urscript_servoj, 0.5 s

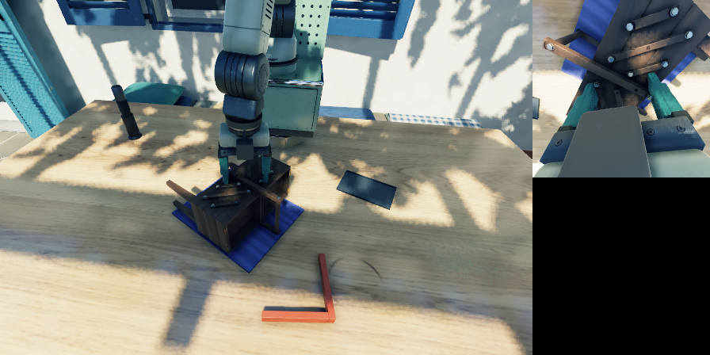R joints -7 38 -9 123 14 20 -26, 397 -40 129, 1 -2 -100, 22 -98 2, 77. Camera 816 61 502, -74 -9 -66, -14 99 1
servoj([-0.1239, 0.6669, -0.1649, 2.1443, 0.2419, 0.3423, -0.4529])
rq_move(45)

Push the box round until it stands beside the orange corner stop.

servoj([-0.1755, 0.6968, -0.2070, 2.1551, 0.2449, 0.2997, -0.3965])
rq_move(72)
